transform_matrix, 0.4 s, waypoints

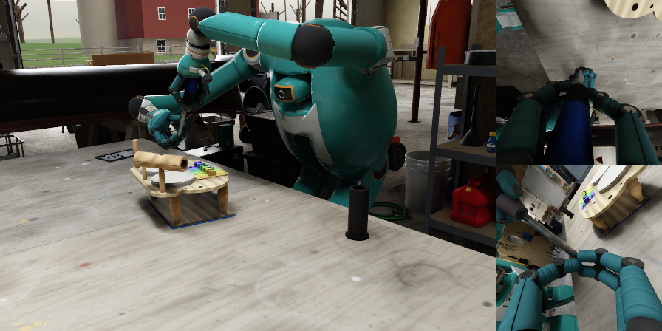R 473 -128 121, -8 95 -30, 66 -18 -73, 0, tips 0 -5 128, 12 5 130, -12 4 130. L 474 -76 231, -1 -48 -88, 100 -9 3, 17, tips 0 18 145, 12 -18 146, -12 -16 147. Base. Camera 1105 1008 383, -59 -76 -26, -79 62 -3
right matrix: 0.749 0.658 -0.080 0.473 0.256 -0.176 0.950 -0.128 0.611 -0.732 -0.301 0.121; gripper: 0.000; thumb: 0.000 -0.005 0.128; index: 0.012 0.005 0.130; middle: -0.012 0.004 0.130
left matrix: 0.096 0.995 -0.014 0.474 0.873 -0.091 -0.479 -0.076 -0.478 0.034 -0.878 0.231; gripper: 0.017; thumb: 0.000 0.018 0.145; index: 0.012 -0.018 0.146; middle: -0.012 -0.016 0.147
base: 0.000 0.000 0.000

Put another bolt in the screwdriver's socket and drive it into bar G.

right matrix: 0.749 0.658 -0.080 0.473 0.256 -0.176 0.951 -0.127 0.611 -0.732 -0.300 0.121; index: 0.012 0.003 0.129; middle: -0.012 0.004 0.129
left matrix: 0.102 0.995 -0.018 0.477 0.871 -0.098 -0.481 -0.079 -0.480 0.034 -0.877 0.231; gripper: 0.003; thumb: 0.000 -0.007 0.132; index: 0.012 0.008 0.133; middle: -0.012 0.002 0.139
